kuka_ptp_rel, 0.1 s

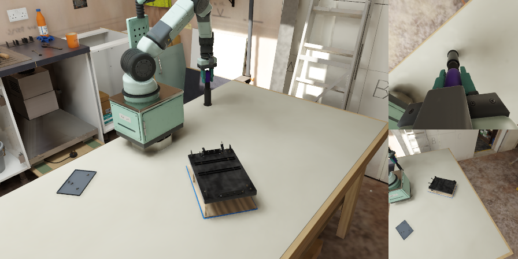R joints -73 48 31 103 -36 40 -31, -42 460 148, 0 0 -100, 43 90 0, 35. Camera 1074 -875 838, -59 64 -50, 75 66 -3

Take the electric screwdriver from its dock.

GRIP(24.5)
